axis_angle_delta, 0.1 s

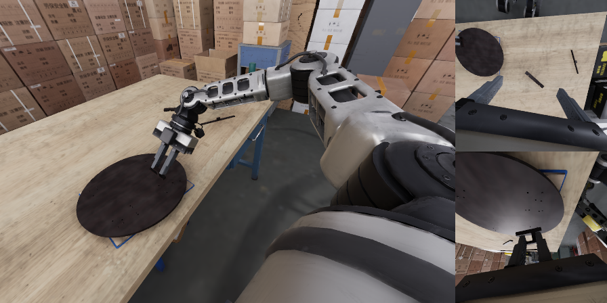R 484 -185 101, 1 69 -73, -95 -22 -22, 20. L 492 216 415, 0 0 -100, 0 100 0, 110. Base. Head -46 40. Camera 99 -61 458, 53 -55 -64, -72 -70 0

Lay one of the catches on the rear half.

right position: -0.1 0.0 -0.9; rotation: 0.05 0.83 -0.56 9.0; gripper: 1.1
left position: 0.0 0.0 0.1; rotation: -0.12 -0.98 -0.18 0.1
base: 0.0 0.0 0.0
head: 0.0 -0.1
